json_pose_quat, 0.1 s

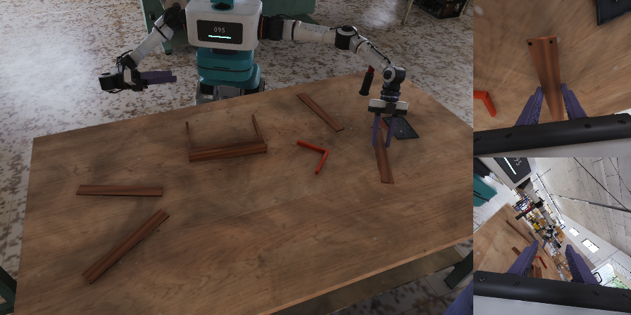R 453 -129 988, -17 98 11, 69 4 72, 62. L 502 711 817, 50 1 -86, -3 100 0, 41. Base. Camera 1552 333 1693, -70 -13 -70, -18 98 0
{"right": {"position": [0.453, -0.129, 0.988], "rotation": [0.335, -0.192, -0.639, -0.665], "gripper": 0.062}, "left": {"position": [0.502, 0.711, 0.817], "rotation": [0.260, -0.012, 0.966, 0.004], "gripper": 0.041}, "base": [0.000, 0.000, 0.000]}

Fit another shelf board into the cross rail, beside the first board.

{"right": {"position": [0.453, -0.129, 0.989], "rotation": [0.334, -0.193, -0.639, -0.665]}, "left": {"position": [0.502, 0.711, 0.821], "rotation": [0.259, -0.012, 0.966, 0.004], "gripper": 0.031}}
